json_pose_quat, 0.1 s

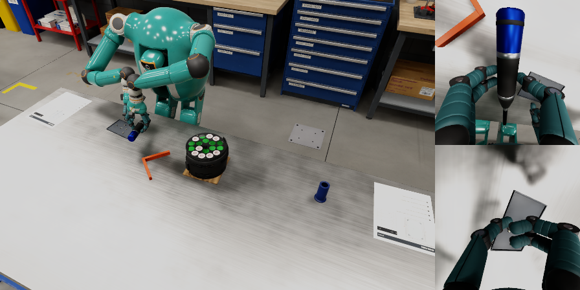R 327 -59 38, 31 11 -94, 90 30 33, 0, tips 0 0 145, 12 11 108, -12 11 109. L 434 69 102, 13 -7 -99, 23 -97 9, 28, tips 0 22 145, 12 -23 146, -12 -23 146. Base. Camera 1305 875 1007, -68 -31 -67, -41 91 -1
{"right": {"position": [0.327, -0.059, 0.038], "rotation": [0.096, 0.576, 0.800, 0.135], "gripper": 0.000, "thumb": [0.000, 0.000, 0.145], "index": [0.012, 0.011, 0.108], "middle": [-0.012, 0.011, 0.109]}, "left": {"position": [0.434, 0.069, 0.102], "rotation": [0.040, 0.990, 0.120, 0.060], "gripper": 0.028, "thumb": [0.000, 0.022, 0.145], "index": [0.012, -0.023, 0.146], "middle": [-0.012, -0.023, 0.146]}, "base": [0.000, 0.000, 0.000]}

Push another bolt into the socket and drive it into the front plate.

{"right": {"position": [0.326, -0.059, 0.038], "index": [0.012, 0.012, 0.109]}, "left": {"position": [0.436, 0.089, 0.156], "rotation": [0.080, 0.987, 0.080, 0.115], "gripper": 0.013, "thumb": [0.000, -0.001, 0.135], "index": [0.012, -0.005, 0.139], "middle": [-0.012, -0.003, 0.139]}}
